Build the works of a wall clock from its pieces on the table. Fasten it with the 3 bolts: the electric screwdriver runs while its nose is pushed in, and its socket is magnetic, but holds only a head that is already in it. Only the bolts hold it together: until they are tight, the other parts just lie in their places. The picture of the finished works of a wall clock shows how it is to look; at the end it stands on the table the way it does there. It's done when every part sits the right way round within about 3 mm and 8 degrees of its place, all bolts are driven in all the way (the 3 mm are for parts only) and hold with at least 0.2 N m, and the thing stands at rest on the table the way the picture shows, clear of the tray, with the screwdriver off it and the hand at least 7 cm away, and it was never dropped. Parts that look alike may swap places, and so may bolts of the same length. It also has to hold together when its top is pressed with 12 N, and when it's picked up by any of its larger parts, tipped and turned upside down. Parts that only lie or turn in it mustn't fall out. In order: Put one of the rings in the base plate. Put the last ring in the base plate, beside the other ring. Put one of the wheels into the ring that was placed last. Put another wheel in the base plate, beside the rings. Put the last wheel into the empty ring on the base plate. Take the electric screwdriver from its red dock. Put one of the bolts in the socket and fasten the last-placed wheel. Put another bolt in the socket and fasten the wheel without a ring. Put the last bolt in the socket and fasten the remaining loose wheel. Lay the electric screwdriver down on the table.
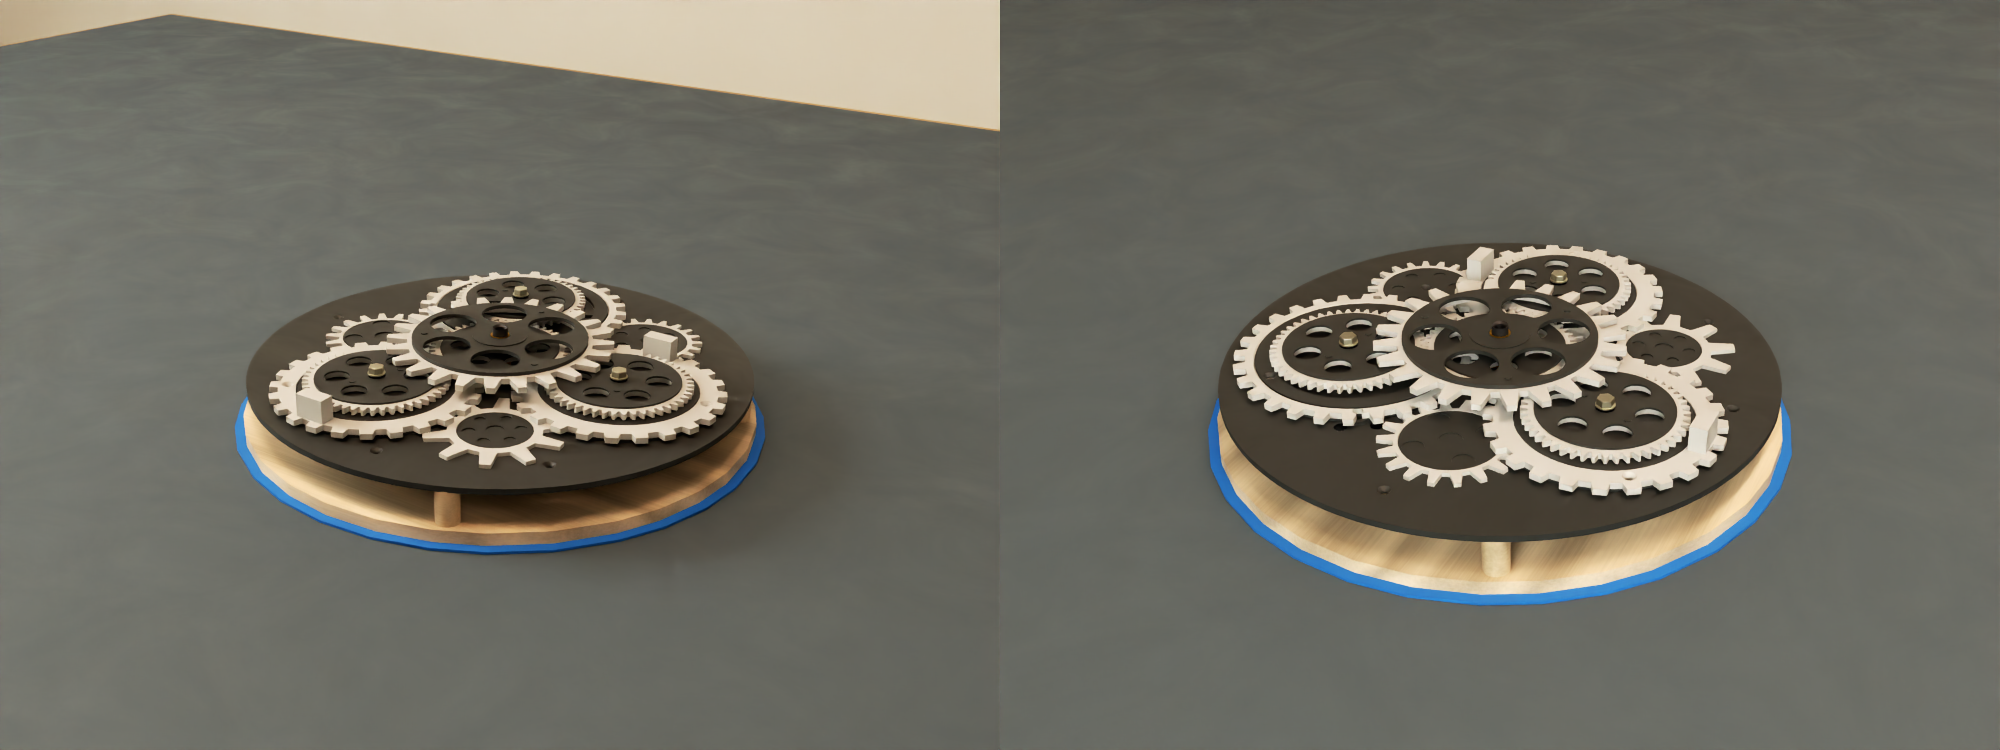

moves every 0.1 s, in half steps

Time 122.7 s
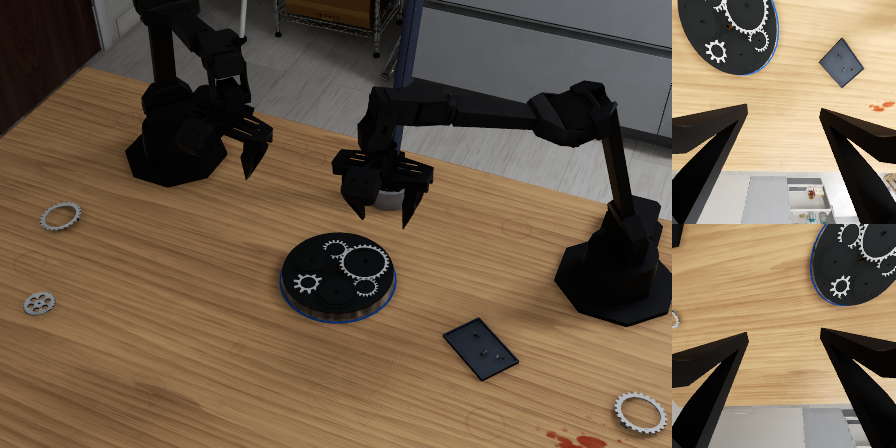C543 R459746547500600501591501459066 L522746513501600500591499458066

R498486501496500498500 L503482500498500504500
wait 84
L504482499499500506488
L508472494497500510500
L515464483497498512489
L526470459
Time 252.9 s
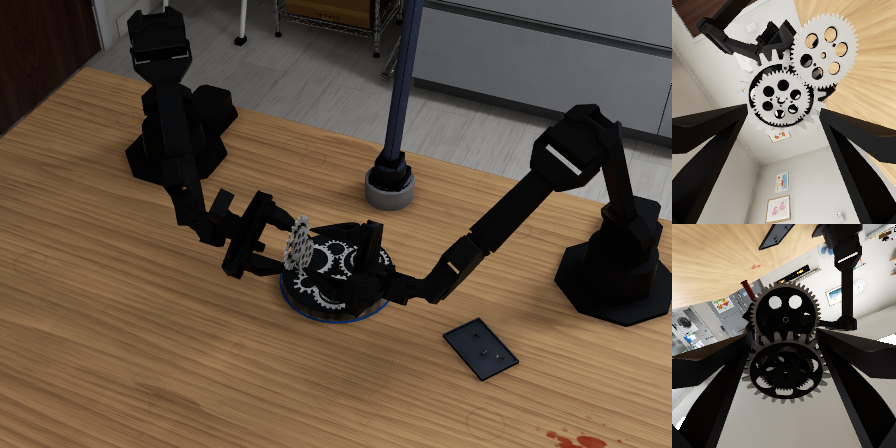C543 R486765517589500455543468584057 L492754503407492535478589461066

R550442575499456506500 L577454469
R575450594506444513500 L591454463
R589456605507436522500 L597456464
R584466612509434531500 L589458470
R574478612511434540500 L571462479492500509500
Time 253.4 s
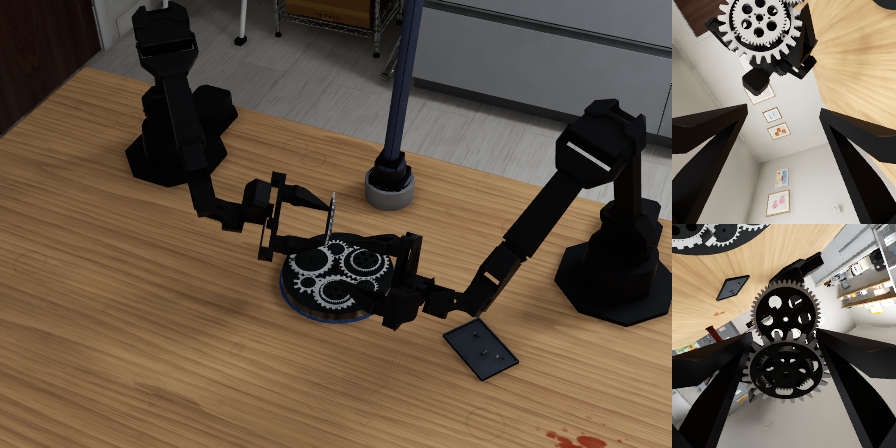C543 R498766533598514487518460590057 L506754497407491534477589460066

R558486608510438548500 L548464490
R543492599508444558500
R526500584504454566500 L517464502
R512508570501462571500
R498526552498472578500
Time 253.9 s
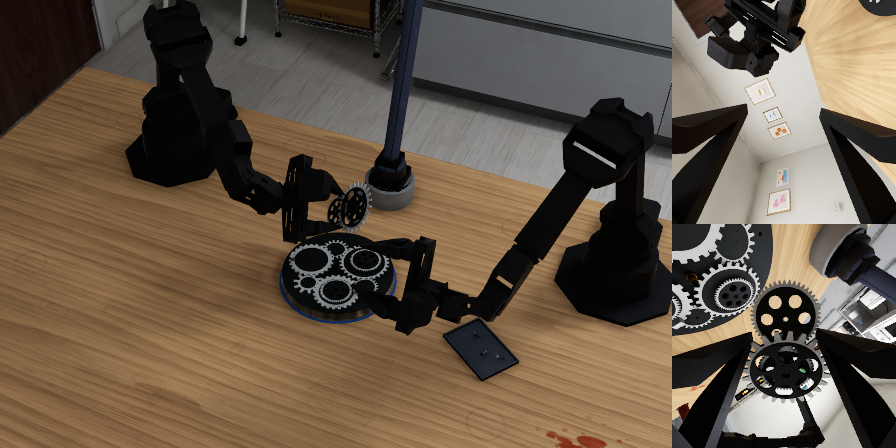C543 R506773552579556527505451587057 L511754495407491535477588460066

R486544534495482581500
R476556514486490582500
R469560497479498583500
R468554477470504578500
R473542463463508573500
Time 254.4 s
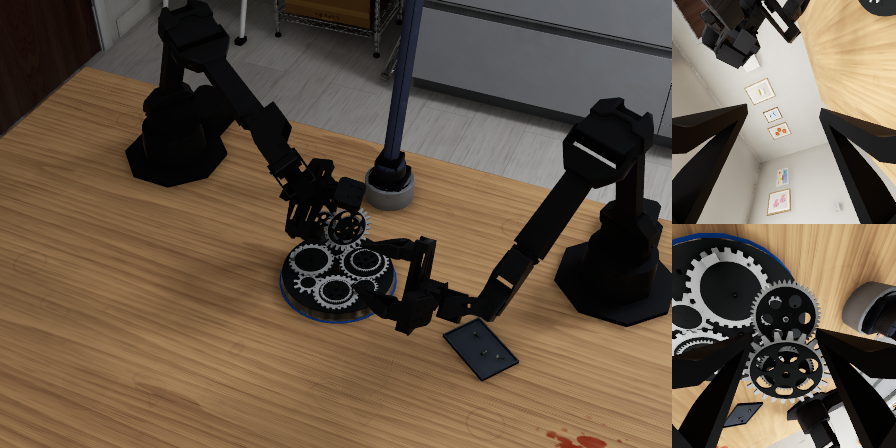C543 R500786554535591523528467590057 L511754495407491535477588460066

R479532455459508561500
R484528454460508550500
R488530463469506535500
R492530473479504522500
R496524483
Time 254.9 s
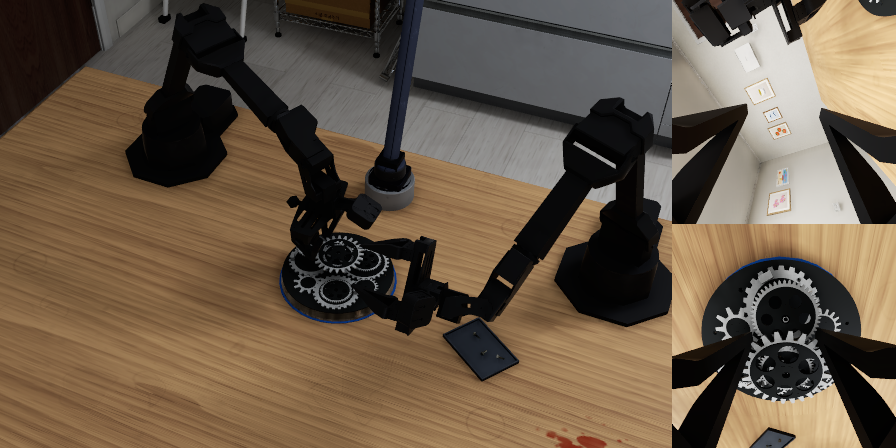C543 R496794548506600503538494592057 L511754495407491535477588460066

R500514490
hold
hold
R503498500
hold
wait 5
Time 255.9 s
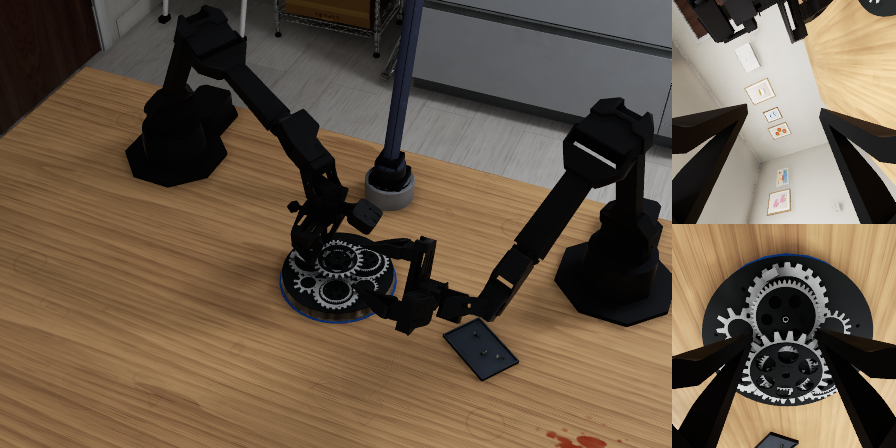C543 R496796547505600502538496592057 L511754495407491535477588460066

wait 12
R503496500
R503500500
R501506502
R501510504
R502514503
R502514503
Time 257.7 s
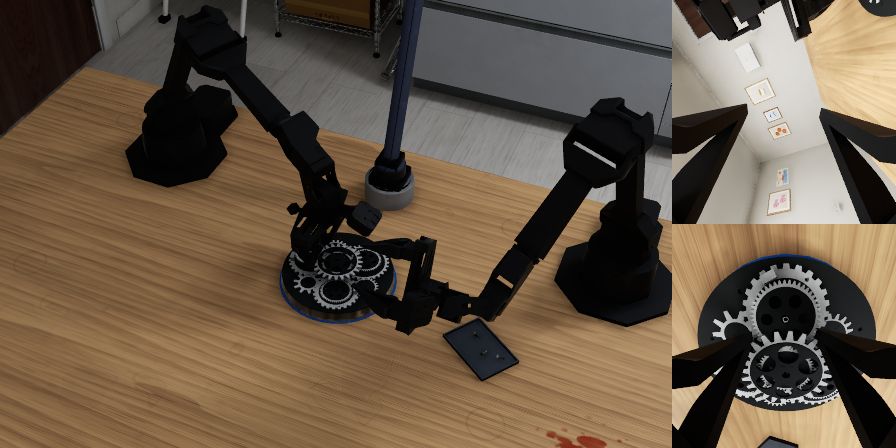C543 R496798548505600502538496592057 L511754495407491535477588460066

R503512500
R504508502
hold
hold
hold
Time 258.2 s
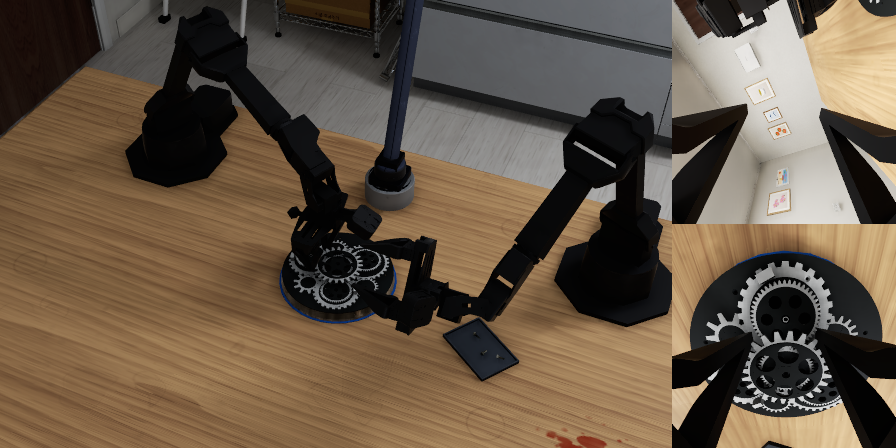C543 R496800548506600502538496592057 L511754495407491535477588460066

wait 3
L507464505
R503498500
R502498499
R500500497500500500500
R500504497
R501506494
R499506493
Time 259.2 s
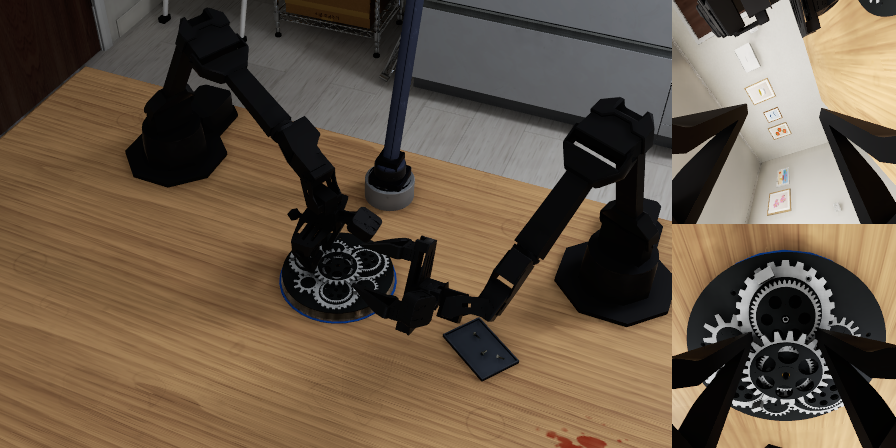C543 R496801548505600502539496592057 L511754495407491535477588459066

hold
R503500498499500498500
R507500499
R505500503500500500500
R504500505
R500502503501500502500
R497502500
R498502497500500500500
R501500494
R505496496499500498500
R509492498498500497500
R509482498496500495500
R509476495495500494514
R509474495495500494508
hold
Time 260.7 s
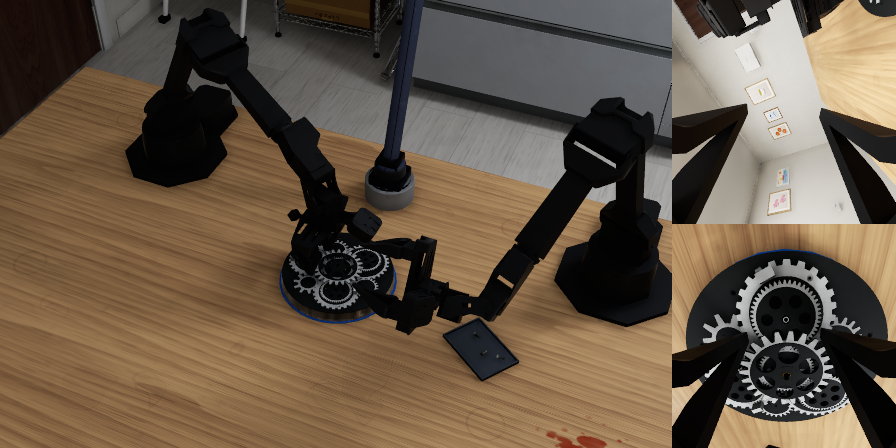C543 R496801548505600502539496592065 L511754495407491535477588459066

hold
hold
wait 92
R509470495 L506466501495498507494
R511458494492500493500 L509468493498496504500
R512444493491500492500 L518468478506492501500
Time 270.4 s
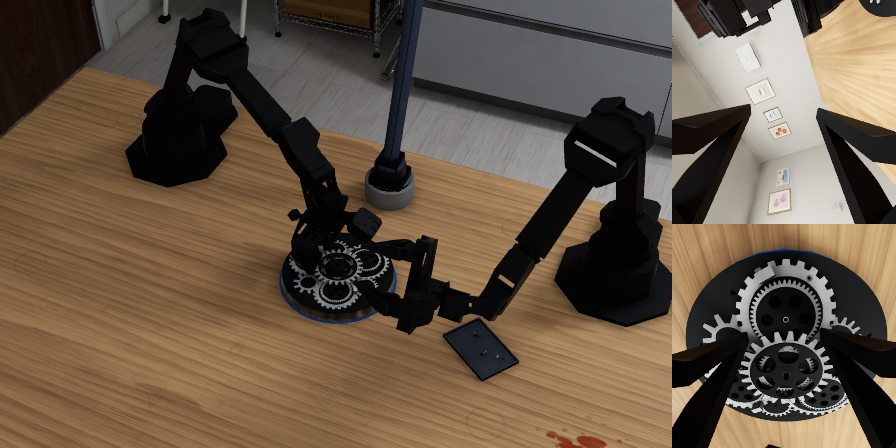C543 R496801548505600502539496592065 L511753495407491535477588459060

R515428493 L538466452517486496500
R513412494 L558460428528480493500
R512396493488498492500 L578458409537474491500
R511392494 L592456401542470489500
R508402494 L601458399545468489500
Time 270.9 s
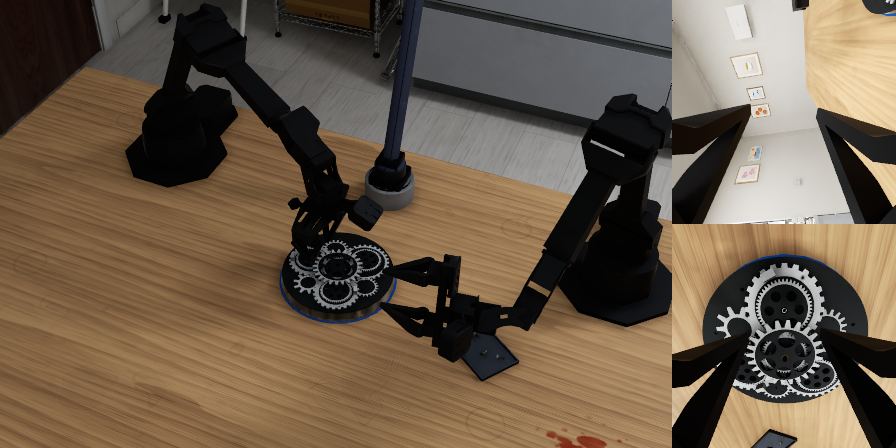C543 R496793548506600501538497592065 L523753479402494519490598483060

R508416494 L608458401549466491500
L611464409551464493500
R508442494 L616470418550464496500
L621474427553462499500
L627474432552462502500
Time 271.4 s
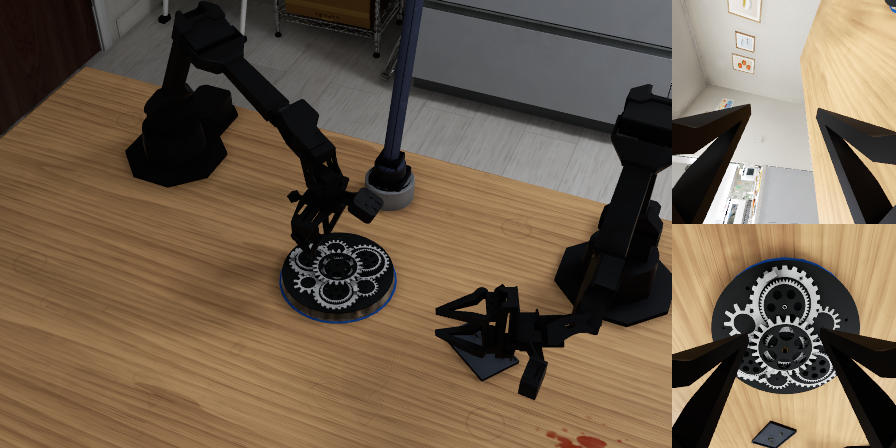C543 R496790548506600501538497592065 L544752461400498493497597522060

L631474436555460505500
L632474441555460508500
L631474446556458509500
L631474449556458512500
L632474448554456516500
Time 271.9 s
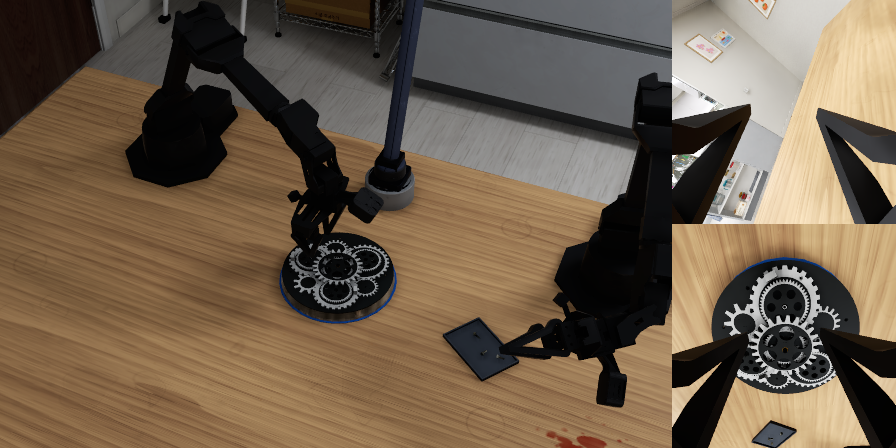C543 R496790548506600501538497592065 L568751449406503467482578559060

L632476444551456518500
L629484430549458520500
L627488422547460521500
L628484416543462522500
L631484414539464523500
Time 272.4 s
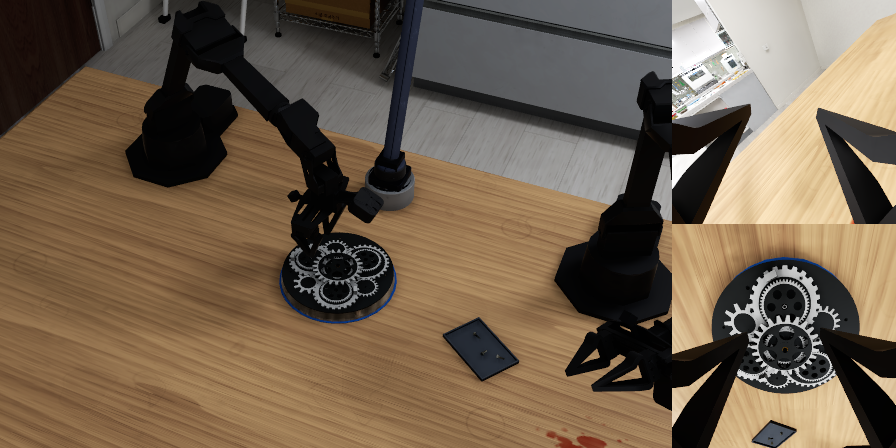C543 R496790548506600501538497592065 L593751435417507445454548575060

L633488417537464524500
L635488423536464525500
L634488431534464527500
L634490437531464526500
L631488446528464526500
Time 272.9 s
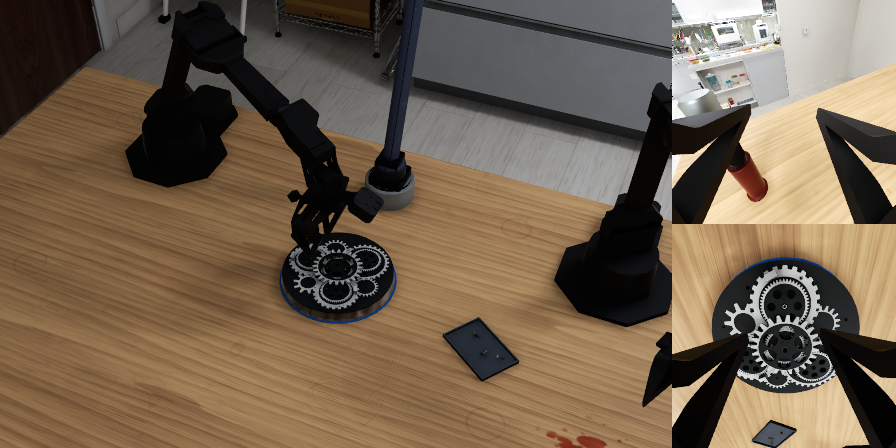C543 R496790548506600501538497592065 L617750422431510429431517570060

L623488455524468524500
L601486466519474521500
L575488476511480514500
L547490485506488508500
L527490492
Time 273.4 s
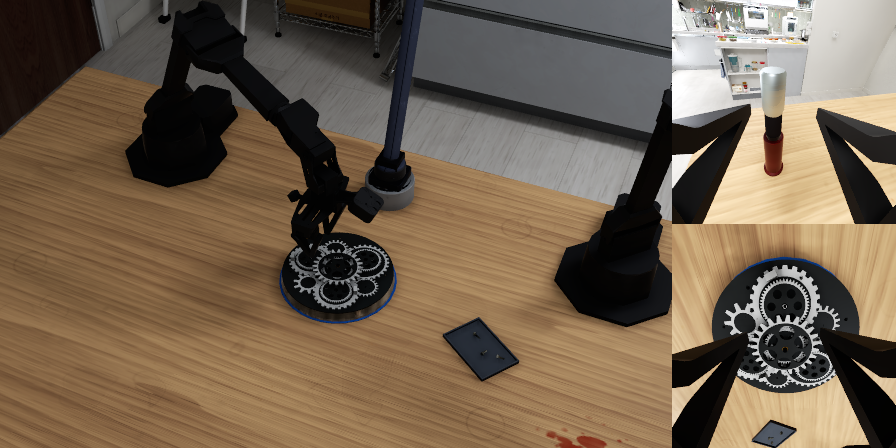C543 R496790548506600501538497592065 L633750417440512421420500560060

hold
hold
hold
hold
hold
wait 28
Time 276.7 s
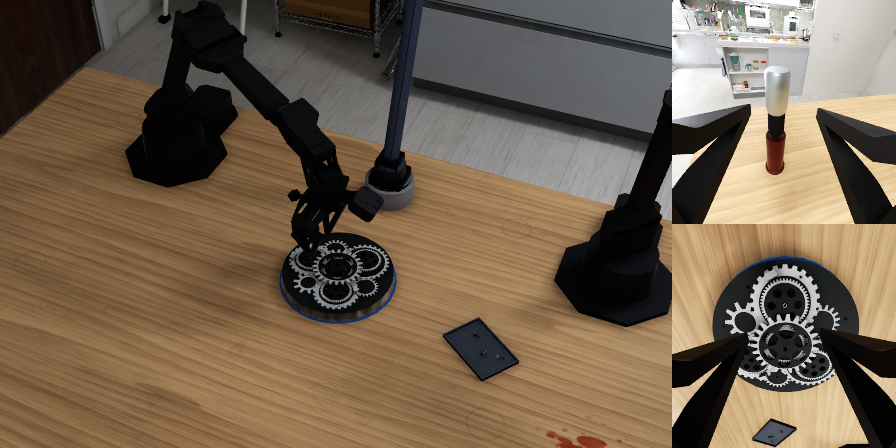C543 R497789548506600501538497592065 L634750417441512420420500560060

hold
L500490490
L492490481
L484494461
L475496443
L468500431
L461502429
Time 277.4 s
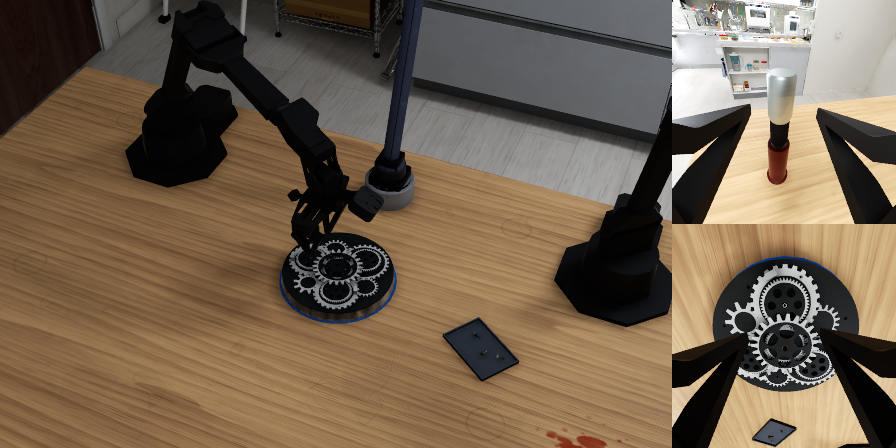C543 R497789548506600501538497592065 L631752410441513420420500560060

L460502437
L463498447
L473494460
L482492471
hold
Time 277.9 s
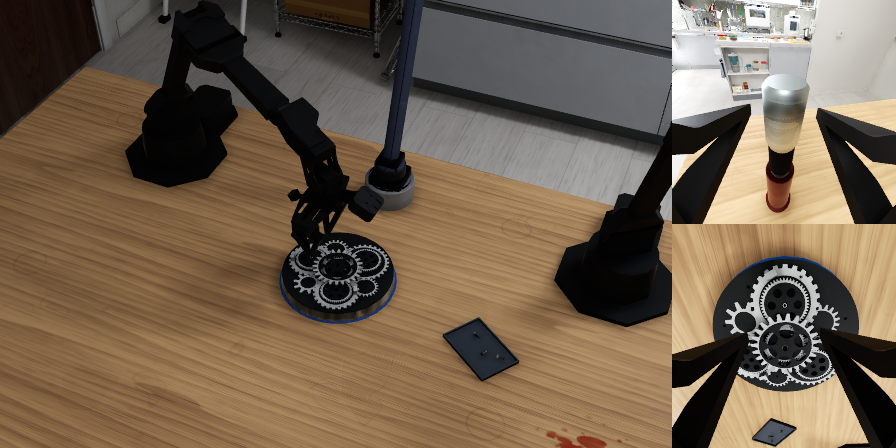C543 R497789548506600501538497592065 L625754402441513421420499560060

L496488488497500500460
hold
hold
hold
hold
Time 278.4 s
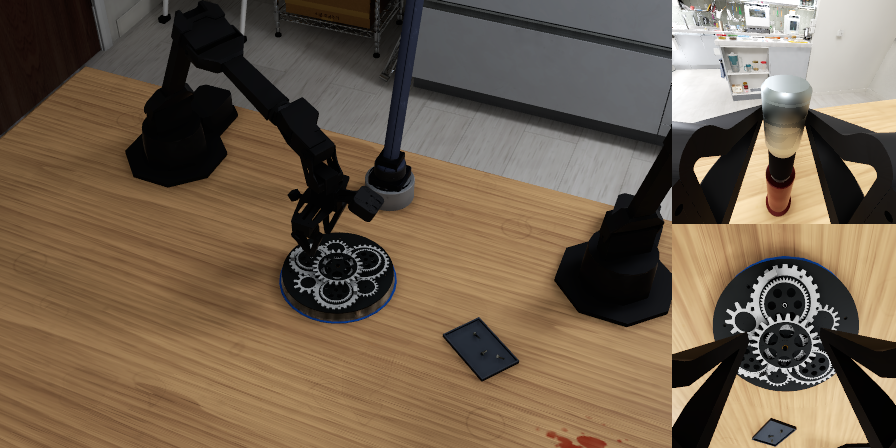C543 R497789548506600501538497592065 L624754400441513421420499560036

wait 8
L501484494
hold
L499470498494500499500
L497448502490500497500
L497426505489500499500
L495404509
L494374512487502500500
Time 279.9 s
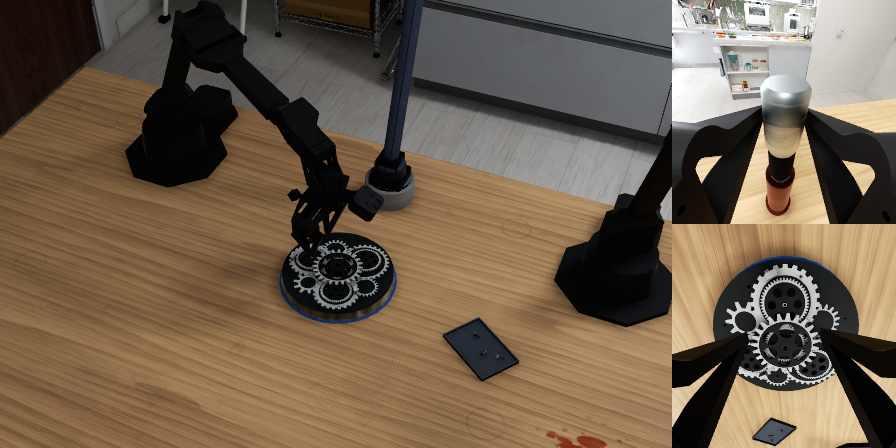C543 R497789548506600501538497593065 L624754400440514421420498560035

L494344512
L494324512483504498500
L492316516
L491316520483504495500
L490324523483504495500
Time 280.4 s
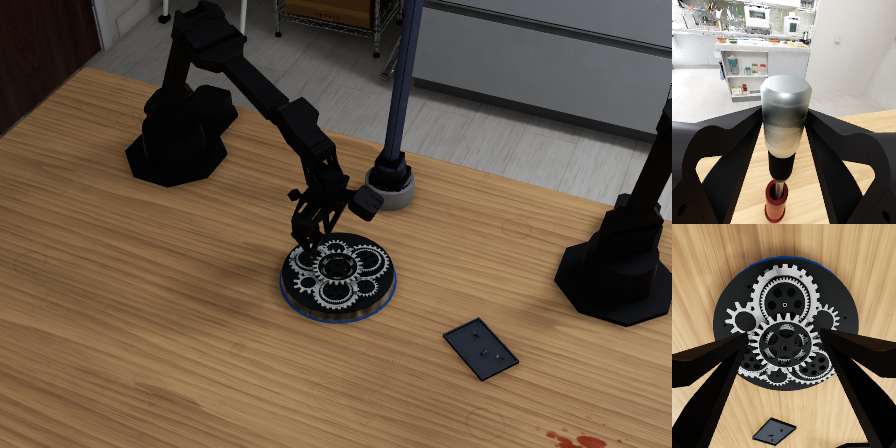C543 R497789548506600501538497593065 L623737401438513422421496562035

L490346523
L490374523
L492400522485502497500
hold
hold
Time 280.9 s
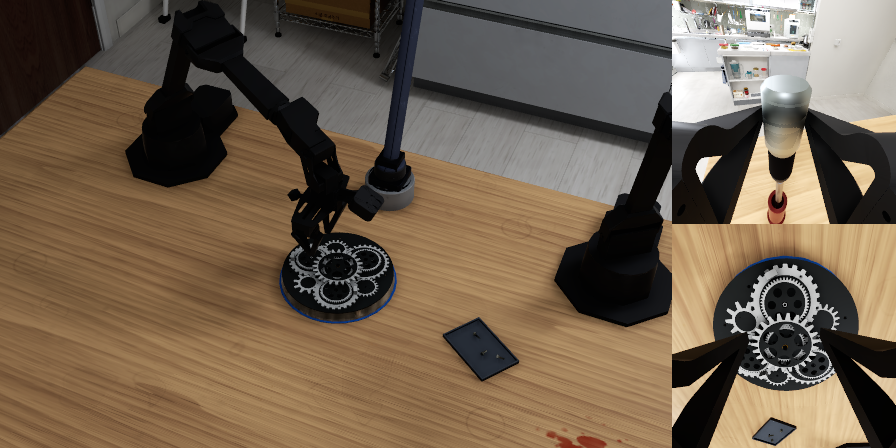C543 R497789548506600501538497593065 L622723401437513423422498563035

hold
hold
hold
hold
hold
hold
R505458496
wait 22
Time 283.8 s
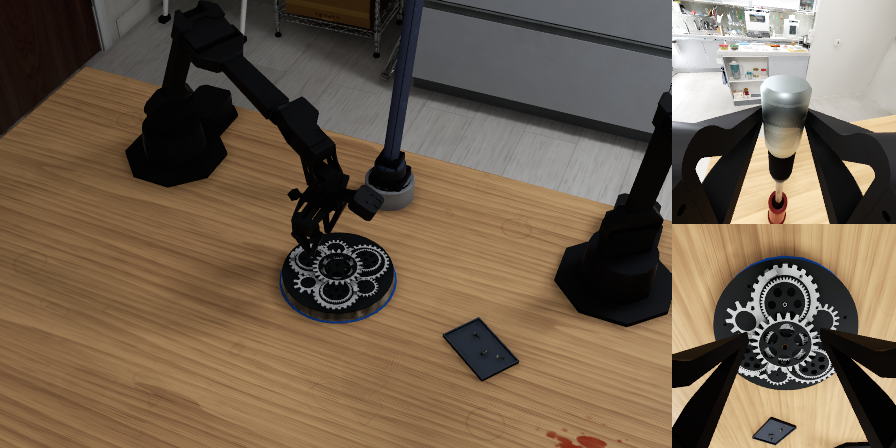C543 R497789548506600500538497593065 L622722401437513423422498563035

hold
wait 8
R505460496494500492495 L492436519
R504464499495504491500 L483436521
R506466501498510488500 L473436524486502501500
R510466503503522482500 L446438528486508501500
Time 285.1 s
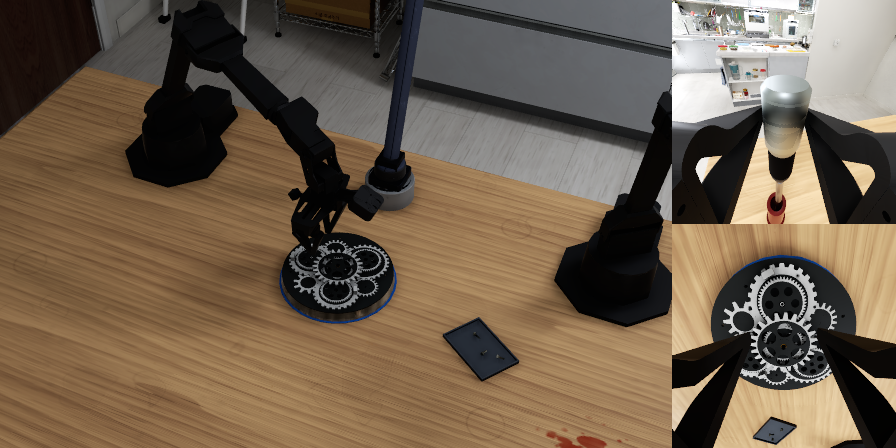C543 R497789548508600502540495592060 L621721402437513424423498564035

R518462503507536474500 L418442535486512501500
R525454503514548466500 L386446540486518501500
R531446503514556460500 L364448545487522503500
R532438502518560458500 L356450551487524503500
R533436499520562458500 L357452555487524503500
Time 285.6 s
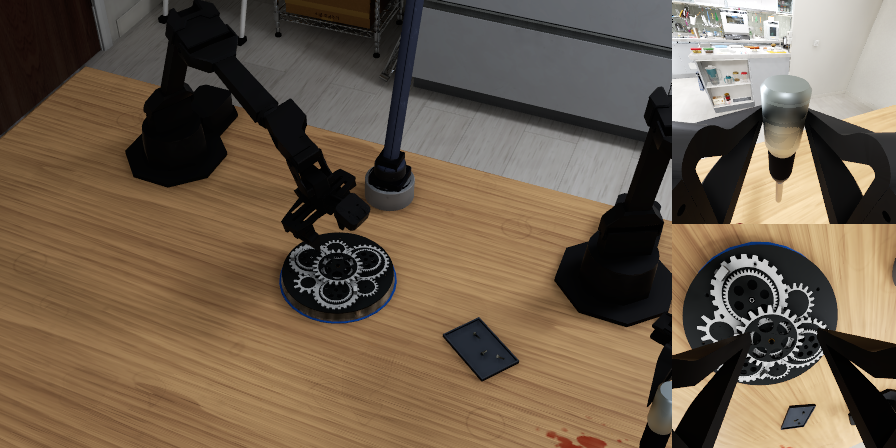C543 R502788550528595509565474571060 L599722406427512433432499573035

R532432495523562458500 L362454561485524504500
R529432492523562458500 L366456566487524506500
R528426488523562458500 L370456571488524504500
R526422484524562460500 L372454577489524506500
R522418480526560462500 L375454584489524506500
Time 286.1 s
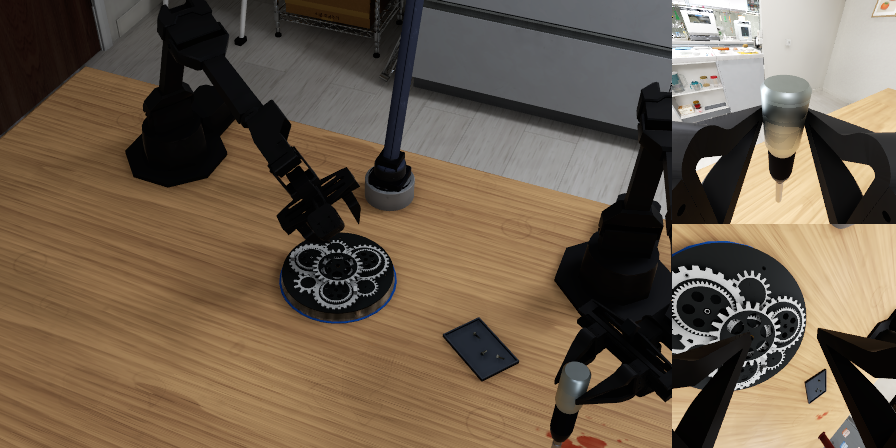C543 R507783549551585511578448535060 L576724414418511444444499583035

R518416475528560462500 L377456590489524506500
R516414472528560462500 L380456596489524506500
R512414470530560461500 L382456599489524506500
R507414467530558461500 L386456604489526506500
R504412463531558462500 L391456610491526507500
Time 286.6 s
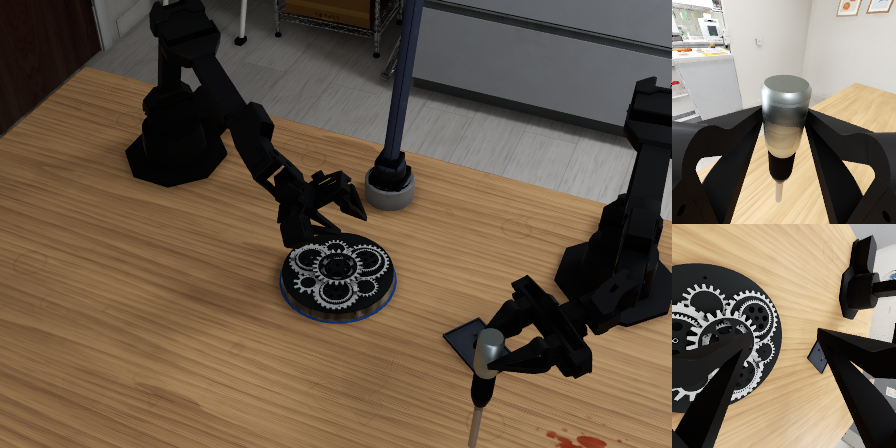C543 R510774544573568505568428484060 L550726431409510460460499592035

R499412460533558461500 L398458612491526507500
R496410457533558461500 L403460613491524507500
R491408453534556460500 L409460616491524507500
R487408452534554460500 L412458621492524506500
R483410453534554460500 L416458626493524508500
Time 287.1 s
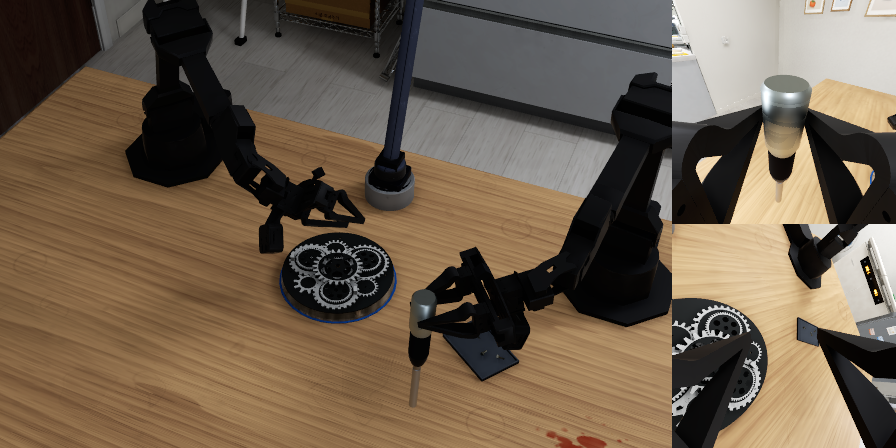C543 R510767536585552493541426446060 L532729448404510475475499597035

R477412452534554460500 L421458629493524508500
R473412453536552458500 L427462630493524508500
R467412452538552457500 L434464632493526508500
R460412450538550457500 L441464634493526508500
R456412451538550457500 L445464639493524508500
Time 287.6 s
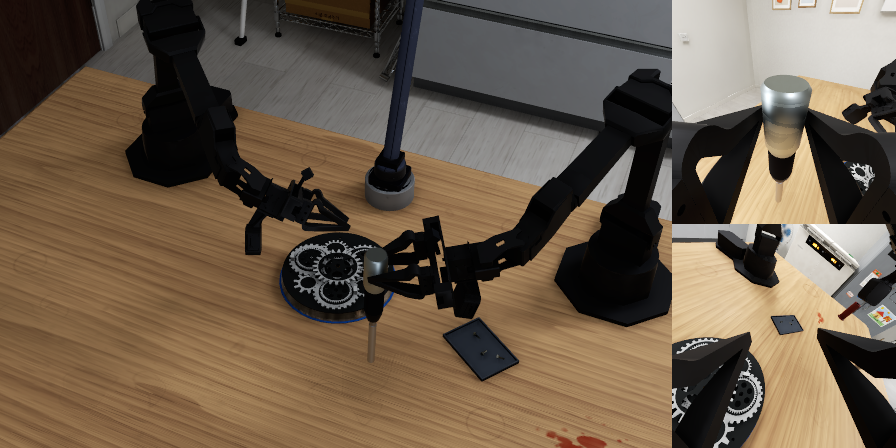C543 R505758525590534473496445416060 L515731473401511494493498600035

R450414450536548456500 L455462639493524508500
R449418452536548456500 L461462634493522508500
R444422452537546453500 L471462618495520509500
R443424454535544454500 L480462600496518508500
R446428461530538458500 L490460577
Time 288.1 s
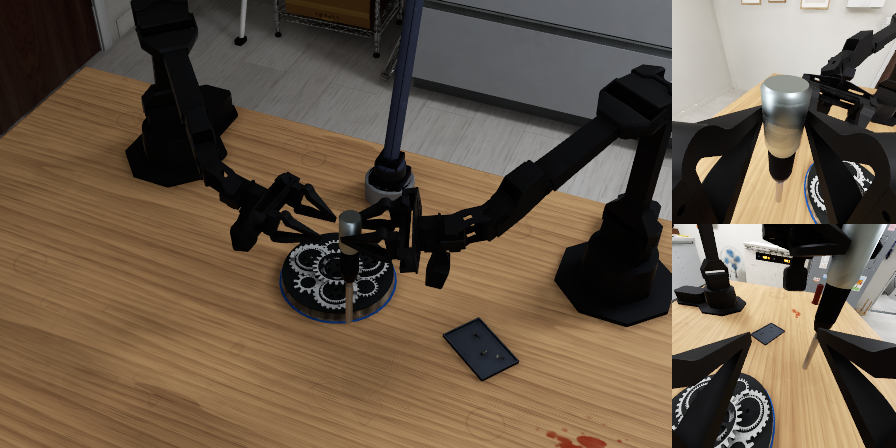C543 R496751515586521454458479412060 L506734495401513508508499600035

R451432470524532466500 L498458555495508509500
R463438483513522474500 L504454537
R475444494505514483500 L510454525496502511500
R484448500
hold
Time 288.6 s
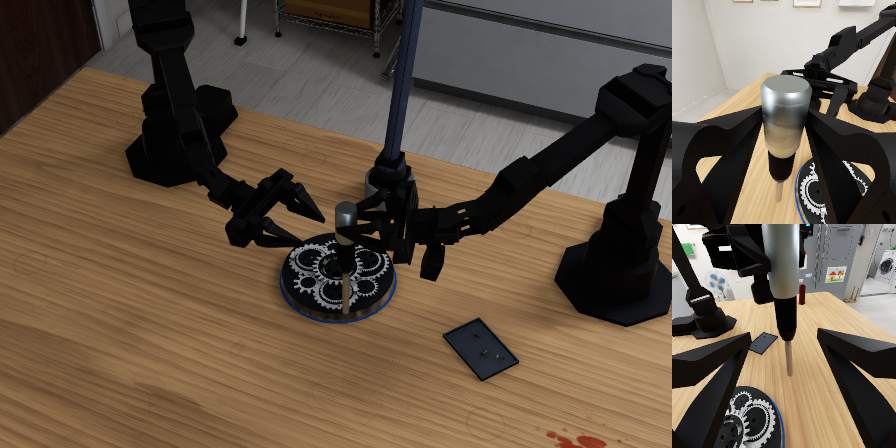C543 R491749511582517446446495416060 L505735500401513511510498599035

hold
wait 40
R498456504
R506468495495502497500
R519480482
R539484469
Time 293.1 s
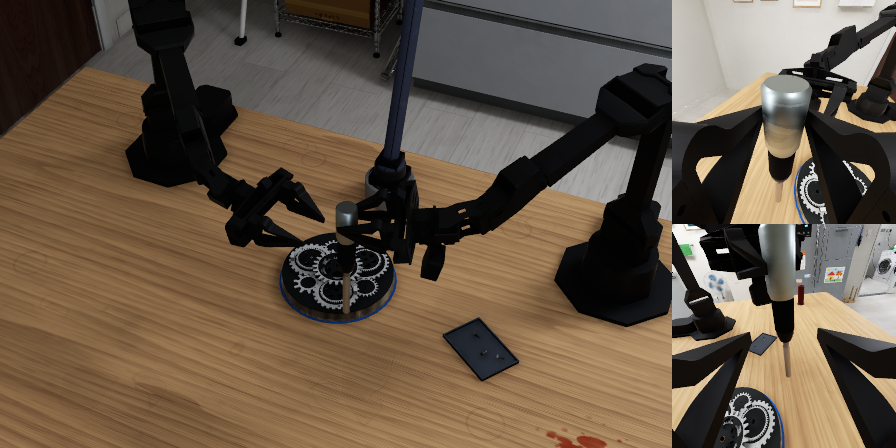C543 R491748511582517445445495417060 L505735500401513511510498599035

R557492459498500497500
R566492458
R566490460
R556490468
R547488475
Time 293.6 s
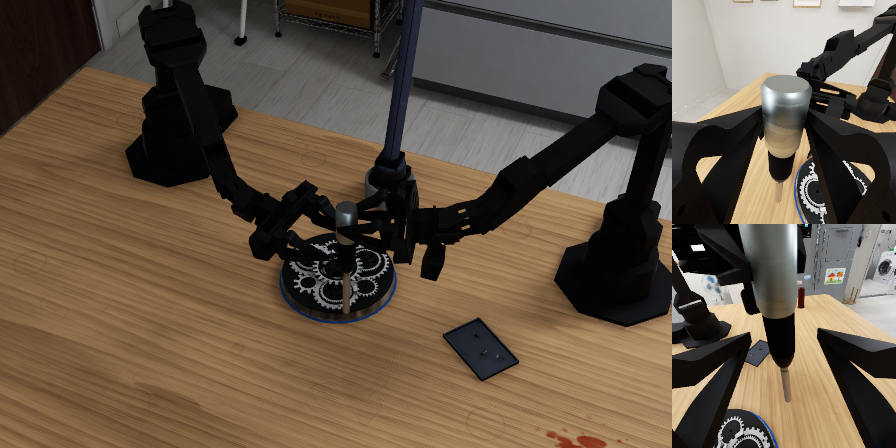C543 R502750503582516445445496417060 L505735500401513511510498599035

R535486483
R524484488496500498460
hold
R507482497
hold
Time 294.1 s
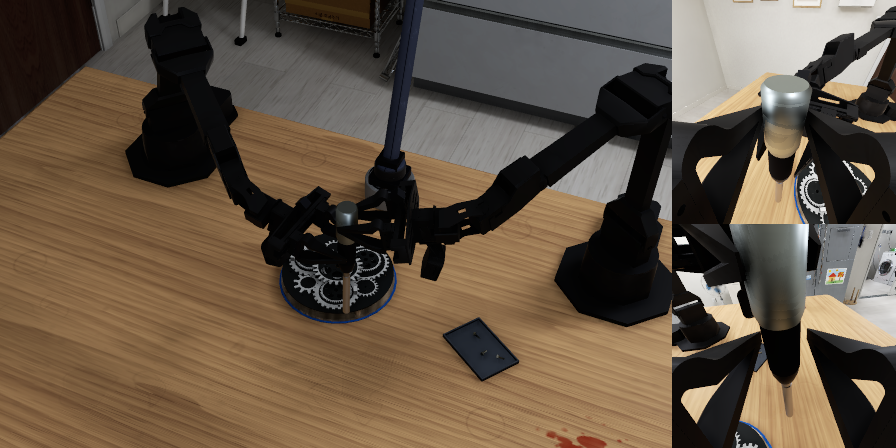C543 R506751501582516445445496416037 L505735500401513511510498599035

hold
hold
hold
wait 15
L509450508496500511525
R500472497 L505460506496500508500
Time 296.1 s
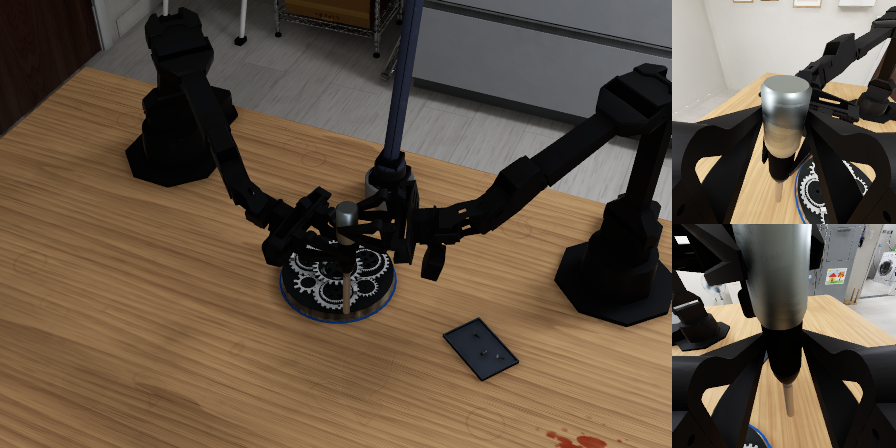C543 R506751501582517445445495416030 L505735500401513510510499599039

R500462500493500495500 L501474502497500505500
R500454500 L500480500498500504500
hold
L501480502
hold
L510476503
L518470503498500507500
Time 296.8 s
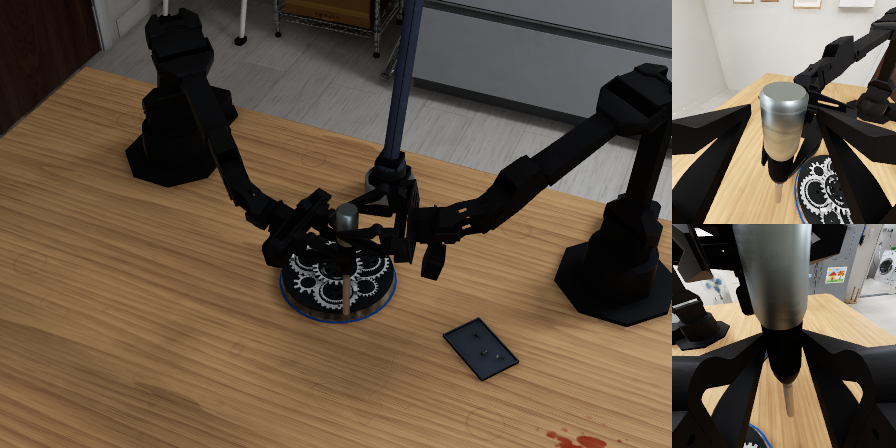C543 R506751501582517445445496416030 L505735500401513510510498599060

L532468502
L548462503
L567454500
L584452499493502508506
L591464504488506502500
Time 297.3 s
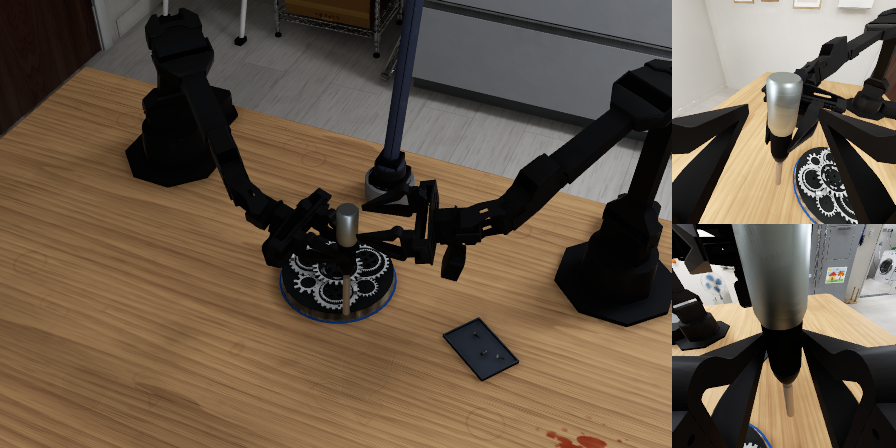C543 R506751501582517445445496416030 L513734499401512511510498599064

L588486511482510494500
L573532521475518479500
L554580526468528464500
L545608531461536454500
L545618531454542449500
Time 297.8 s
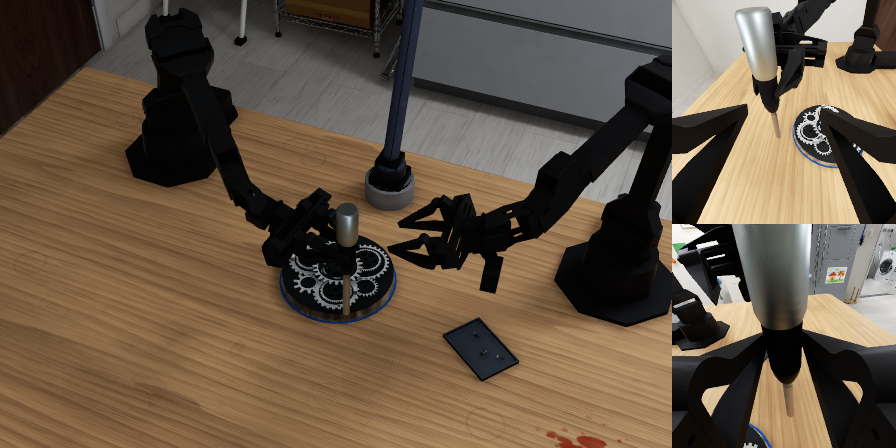C543 R506751501582517445445496416030 L526746502409535521528514595066

L550628521454544445500
L558630512452544443500
L568626505452546443500
L576620499454546442500
L587610490455548441500
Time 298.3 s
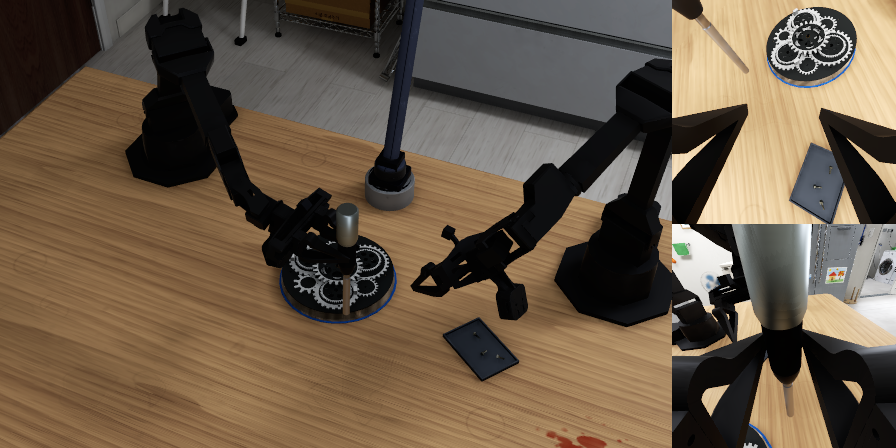C543 R506751501582517445445496416030 L537769504434570528558523578066

L596600479457546440500
L603586466457546440500
L609576457460546440500
L605570455462542443500
L595564455469536448500
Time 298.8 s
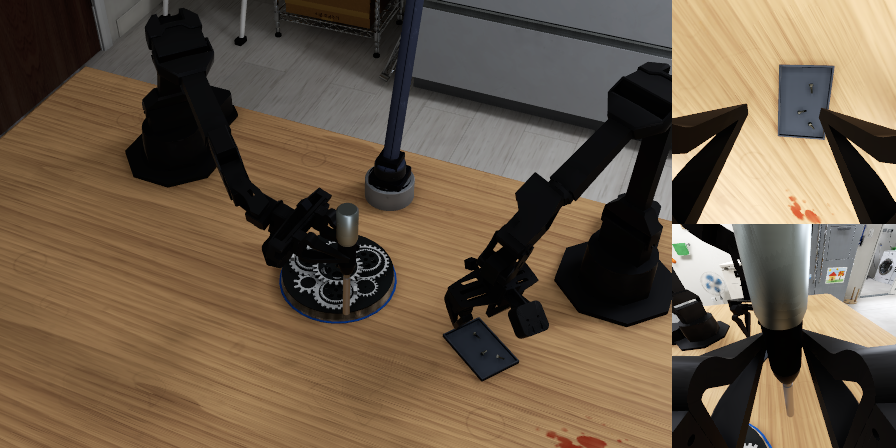C543 R506751501582517445445496416030 L557787498476595518586512550066

L572556465476526460500
L548546477486518473500
L526530487
L511518491
hold
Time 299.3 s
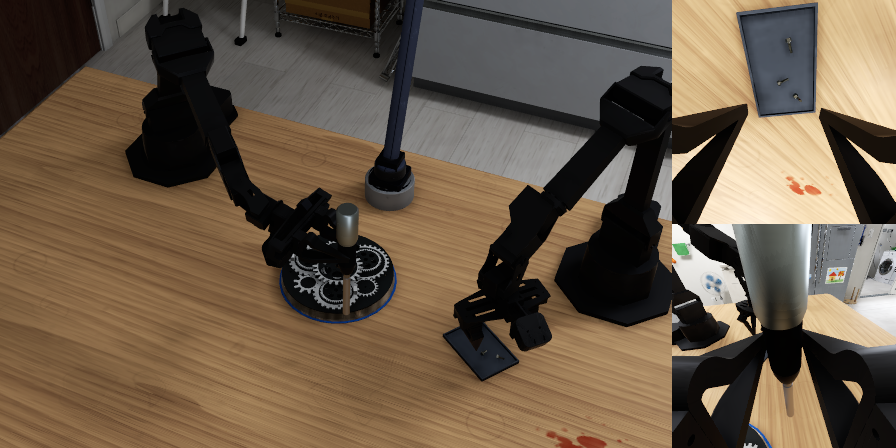C543 R506751501582517445445495416030 L567796493496599509592500538066

hold
hold
L500500497
hold
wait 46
L496498498498500501471
